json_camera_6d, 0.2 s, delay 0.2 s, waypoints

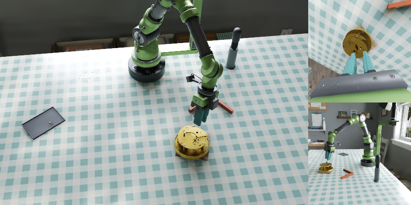R 168 64 1366, -11 80 60, 67 -39 63, 22. Camera 1974, 0 -65 -76
{"arm": {"position": [0.168, 0.064, 1.366], "rotation": [-0.735, -0.466, 0.493, 0.670, -0.385, 0.634], "gripper": 0.022}}

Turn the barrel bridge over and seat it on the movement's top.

{"arm": {"position": [0.172, 0.057, 1.367], "rotation": [-0.791, -0.384, 0.476, 0.572, -0.187, 0.799], "gripper": 0.022}}
